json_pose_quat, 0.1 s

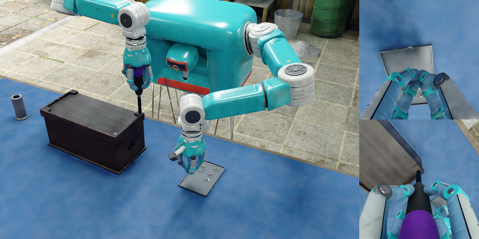R 401 -18 260, 0 0 -100, 1 100 0, 22, tips 0 -18 122, 18 0 122, 0 18 123, -18 0 122. L 479 198 59, 0 0 -100, 56 -83 0, 0, tips 0 5 124, 7 0 124, 0 -5 124, -6 0 124. Base. Camera 1286 547 837, -75 -36 -56, -43 90 0
{"right": {"position": [0.401, -0.018, 0.260], "rotation": [0.002, -0.005, -1.000, 0.001], "gripper": 0.022, "thumb": [0.000, -0.018, 0.122], "index": [0.018, 0.000, 0.122], "middle": [0.000, 0.018, 0.123], "ring": [-0.018, 0.000, 0.122]}, "left": {"position": [0.479, 0.198, 0.059], "rotation": [0.001, -0.956, -0.293, 0.001], "gripper": 0.000, "thumb": [0.000, 0.005, 0.124], "index": [0.007, 0.000, 0.124], "middle": [0.000, -0.005, 0.124], "ring": [-0.006, 0.000, 0.124]}, "base": [0.000, 0.000, 0.000]}

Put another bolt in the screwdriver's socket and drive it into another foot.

{"right": {"position": [0.401, -0.018, 0.254], "rotation": [0.004, -0.004, -1.000, 0.002], "gripper": 0.007, "thumb": [0.000, 0.006, 0.106], "index": [-0.016, -0.004, 0.098], "middle": [0.001, -0.016, 0.099], "ring": [0.016, -0.003, 0.097]}, "left": {"thumb": [0.000, -0.013, 0.113], "index": [-0.017, 0.000, 0.108], "middle": [0.000, 0.018, 0.108], "ring": [0.017, 0.000, 0.108]}}
